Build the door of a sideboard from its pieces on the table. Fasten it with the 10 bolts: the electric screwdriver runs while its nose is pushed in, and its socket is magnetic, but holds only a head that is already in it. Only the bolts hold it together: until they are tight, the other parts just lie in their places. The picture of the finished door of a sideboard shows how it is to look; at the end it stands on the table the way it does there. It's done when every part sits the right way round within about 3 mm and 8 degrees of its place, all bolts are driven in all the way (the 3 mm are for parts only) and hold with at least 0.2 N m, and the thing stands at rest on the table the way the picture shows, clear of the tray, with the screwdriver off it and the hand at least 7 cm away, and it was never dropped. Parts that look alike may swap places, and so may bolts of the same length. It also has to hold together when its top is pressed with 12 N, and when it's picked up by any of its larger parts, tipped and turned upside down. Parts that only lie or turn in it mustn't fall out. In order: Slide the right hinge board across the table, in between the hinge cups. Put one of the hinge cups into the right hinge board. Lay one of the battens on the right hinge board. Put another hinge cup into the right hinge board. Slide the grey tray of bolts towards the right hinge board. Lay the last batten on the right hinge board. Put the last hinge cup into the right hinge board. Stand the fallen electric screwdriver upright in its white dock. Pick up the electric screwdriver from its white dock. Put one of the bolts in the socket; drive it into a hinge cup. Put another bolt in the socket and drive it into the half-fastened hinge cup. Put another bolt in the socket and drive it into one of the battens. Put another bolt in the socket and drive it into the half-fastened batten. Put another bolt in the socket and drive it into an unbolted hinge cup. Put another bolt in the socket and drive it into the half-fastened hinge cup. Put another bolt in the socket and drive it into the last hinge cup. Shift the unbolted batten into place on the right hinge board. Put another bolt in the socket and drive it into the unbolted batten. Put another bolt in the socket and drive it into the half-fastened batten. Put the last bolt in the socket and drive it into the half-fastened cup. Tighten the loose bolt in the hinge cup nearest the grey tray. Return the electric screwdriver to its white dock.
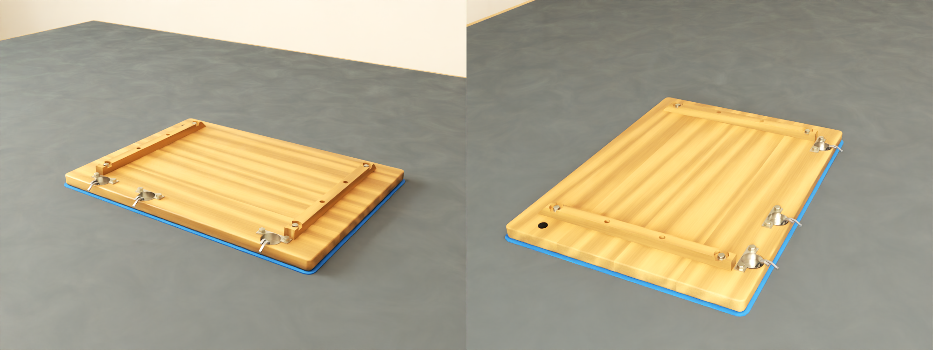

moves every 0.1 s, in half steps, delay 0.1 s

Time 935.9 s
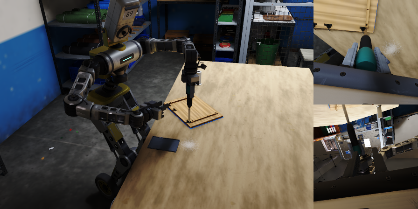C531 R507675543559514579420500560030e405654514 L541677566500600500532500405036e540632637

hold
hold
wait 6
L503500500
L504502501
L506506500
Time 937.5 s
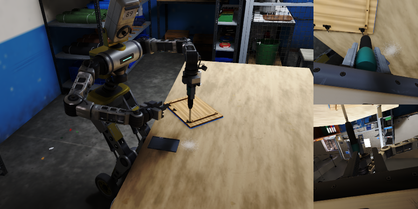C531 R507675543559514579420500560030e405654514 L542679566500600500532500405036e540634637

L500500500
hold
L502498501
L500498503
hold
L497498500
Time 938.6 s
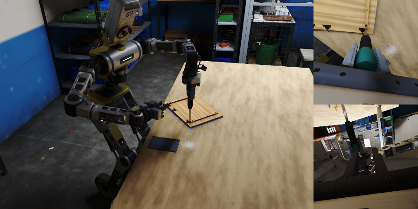C531 R507675543559514579420500560030e405654514 L542679566500600500532500405036e540634637

hold
L500500500
hold
L499500502
L497498500
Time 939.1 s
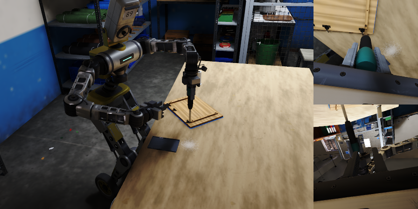C531 R507675543559514579420500560030e405654514 L542680566500600500532500405036e540634637

hold
hold
hold
hold
hold
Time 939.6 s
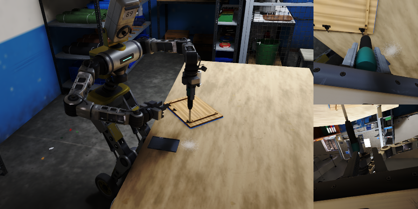C531 R507675543559514579420500560030e405654514 L542680566500600500532500405036e540634637

hold
hold
hold
hold
L498500499
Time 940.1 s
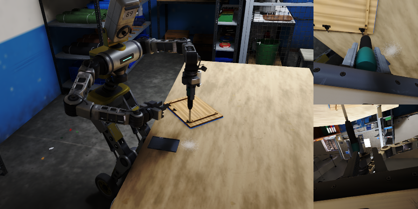C531 R507675543559514579420500560030e405654514 L542680566500600500532500405036e540634637

L498508499
L500514500
L502516501
L502518501
L502516501
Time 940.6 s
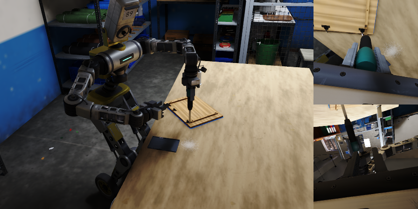C531 R507675543559514579420500560030e405654514 L542681566500600500532500405036e540635637

hold
L503512500
hold
L502512501
L499512502
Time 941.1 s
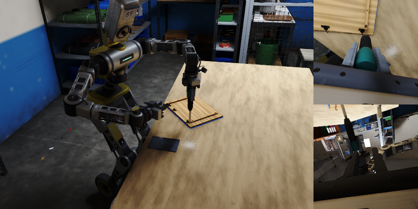C531 R507675543559514579420500560030e405654514 L542682566500600500532500405036e540635637

hold
hold
L504510498
L503512500
hold
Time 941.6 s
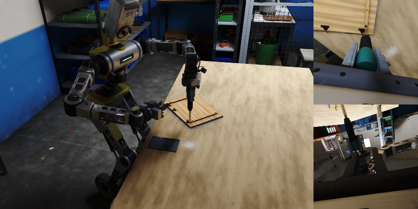C531 R507675543559514579420500560030e405654514 L542682566500600500532500405036e540636637

L500510500
hold
hold
hold
hold
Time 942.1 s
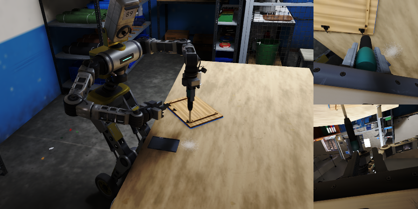C531 R507675543559514579420500560030e405654514 L542682566500600500532500405036e540636637

hold
L502512501
hold
hold
hold
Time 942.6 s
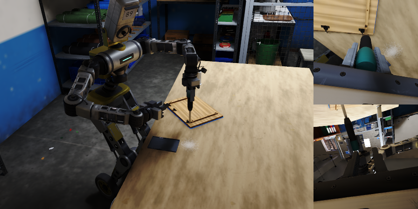C531 R507675543559514579420500560030e405654514 L542682566500600500532500405036e540636637

hold
hold
L501512498
hold
hold
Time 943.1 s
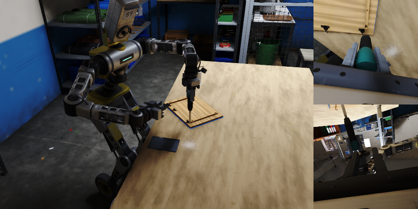C531 R507675543559514579420500560030e405654514 L542682566500600500532500405036e540636637

L502512501
hold
hold
hold
hold
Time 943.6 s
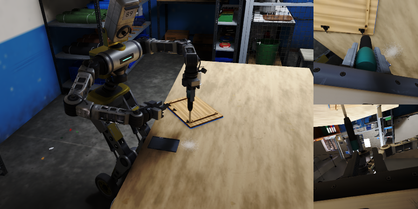C531 R507675543559514579420500560030e405654514 L542682566500600500532500405036e540636637

hold
L500512500
hold
hold
hold
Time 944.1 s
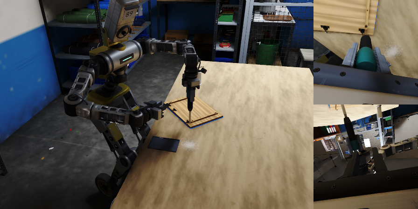C531 R507675543559514579420500560030e405654514 L542683566500600500532500405036e540636637

L503512500
hold
hold
hold
L500512500
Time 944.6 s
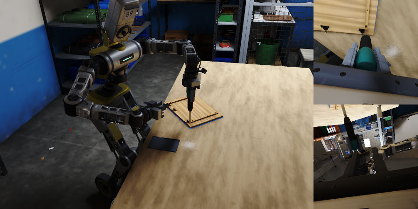C531 R507675543559514579420500560030e405654514 L542683566500600500532500405036e540636637

hold
hold
hold
hold
L502512501
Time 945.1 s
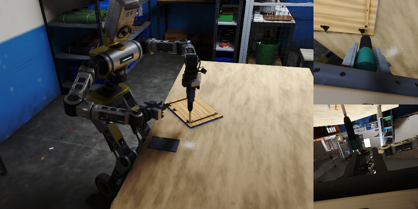C531 R507675543559514579420500560030e405654514 L542683566500600500532500405036e540636637

hold
hold
hold
hold
hold
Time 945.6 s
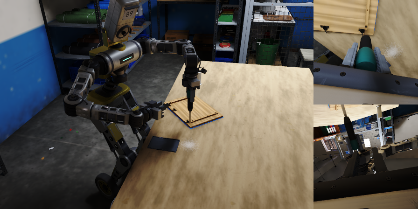C531 R507675543559514579420500560030e405654514 L542683566500600500532500405036e540636637

hold
hold
hold
hold
hold
hold
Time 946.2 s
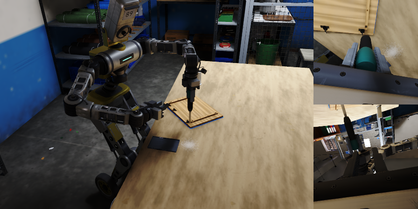C531 R507675543559514579420500560030e405654514 L542683566500600500532500405036e540636637

hold
L500510500
L500508500
L500502500
L500496500
L502492501
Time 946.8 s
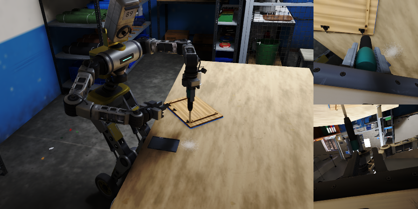C531 R507675543559514579420500560030e405654514 L542682566500600500532500405036e540636637

L499488504
L494484510
L488482516
L488490519
L487496521
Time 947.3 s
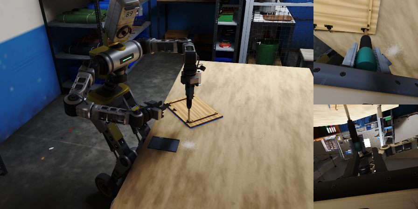C531 R507675543559514579420500560030e405654514 L540680568500600500532500405036e541635639

L488498516
L492498512
hold
L499498502
hold
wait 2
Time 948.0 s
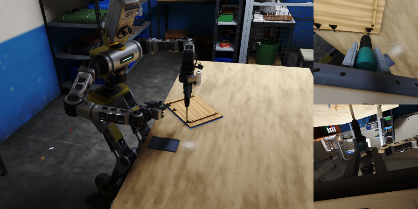C531 R507675543559514579420500560030e405654514 L538679571500600500532500405036e543635642

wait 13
L502498501
L504500501
L504502501
L504506501
hold
L500504500
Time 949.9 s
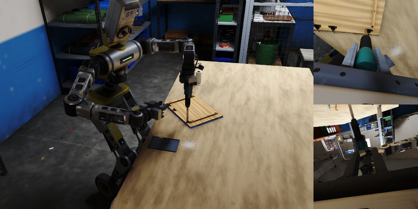C531 R507675543559514579420500560030e405654514 L539681572500600500532500405036e543635643

hold
hold
hold
hold
hold
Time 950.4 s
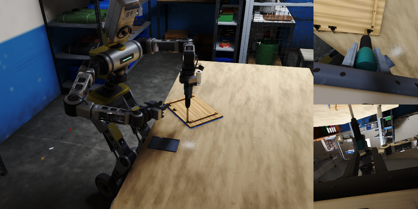C531 R507675543559514579420500560030e405654514 L539681572500600500532500405036e543636643

L500500500
L500506500
L500508500
L500510500
L500512500
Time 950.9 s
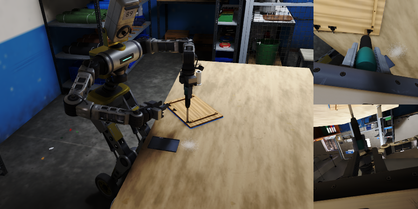C531 R507675543559514579420500560030e405654514 L539681572500600500532500405036e543636643

hold
L500510500
L500512503
L503512503
hold
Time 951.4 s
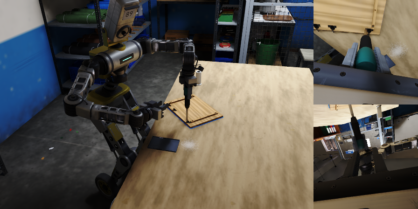C531 R507675543559514579420500560030e405654514 L539682572500600500532500405036e543636643

hold
hold
hold
Le500538494
hold
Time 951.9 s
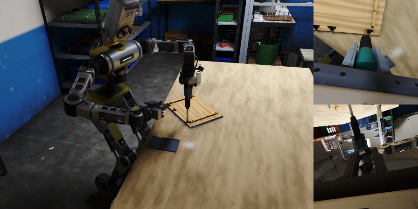C531 R507675543559514579420500560030e405655514 L539682572500600500532500405036e543639642

L500510500
hold
hold
hold
L502510501
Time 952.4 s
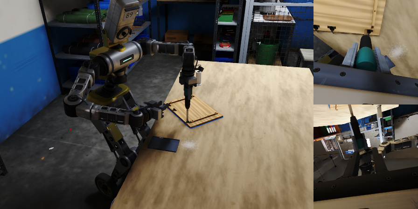C531 R507675543559514579420500560030e405655514 L539682572500600500532500405036e543641642

hold
hold
hold
L500510500
hold
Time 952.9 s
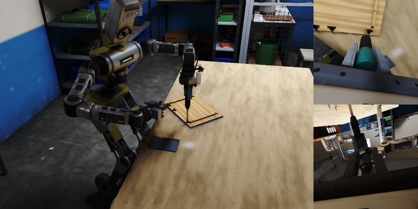C531 R507675543559514579420500560030e405655514 L539683572500600500532500405036e543641642

hold
hold
L500510500
hold
hold
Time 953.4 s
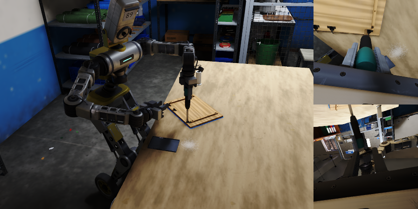C531 R507675543559514579420500560030e405655514 L539683572500600500532500405036e543641642

hold
hold
hold
hold
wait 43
L502508501
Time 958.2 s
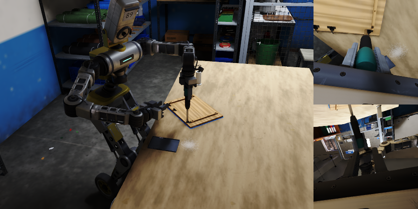C531 R507675543559514579420500560030e405655514 L539683572500600500532500405036e543641642

L502504501
L502500501
L500500500
L500500500
hold
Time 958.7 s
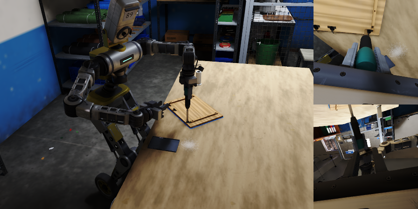C531 R507675543559514579420500560030e405655514 L539682572500600500532500405036e543641642

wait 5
L502506501
L502510501
L500514500
L500514500
hold
hold
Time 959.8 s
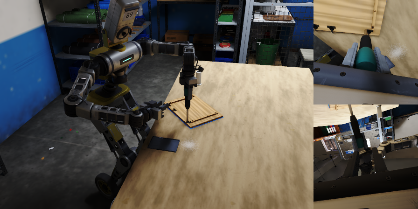C531 R507675543559514579420500560030e405655514 L539683572500600500533500406036e543641642

hold
hold
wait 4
Le498536493
hold
hold
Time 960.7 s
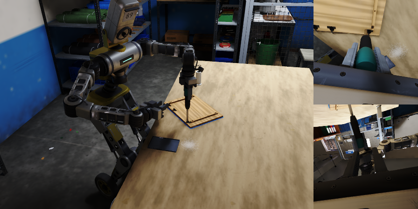C531 R507675543559514579420500560030e405656514 L539683572500600500532500405036e543644642

hold
hold
hold
hold
hold
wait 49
